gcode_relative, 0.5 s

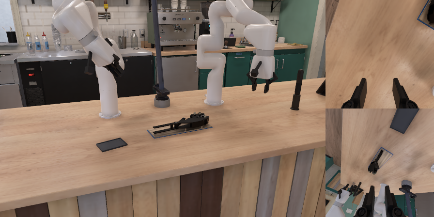R 430 -329 1079, -8 59 -80, -82 -49 -29, 19. L 470 341 960, -1 -1 -100, -86 -51 1, 48. Camera 1464 -474 1268, -90 29 -32, 31 95 -1

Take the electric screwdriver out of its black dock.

T1 G91 G1 X0.0 Y0.0 Z0.0 A0.0 B0.0 C0.0 S18.4
T2 G91 G1 X-0.3 Y112.4 Z31.3 A0.3 B0.0 C9.5 S48.4
